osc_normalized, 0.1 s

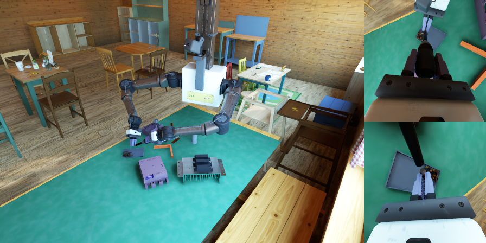R 514 -355 71, 65 20 -74, 72 -47 51, 4. L 540 -194 174, -9 -81 -58, -74 44 -50, 37. Base. Camera 1535 409 1024, -80 -30 -53, -36 93 0

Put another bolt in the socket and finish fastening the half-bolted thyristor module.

[0.001, 0.016, 0.007, 0.000, 0.000, 0.000, 0.92, 0.000, 0.000, 0.000, 0.000, 0.000, 0.000, 0.99, 0.000, 0.000, 0.000]
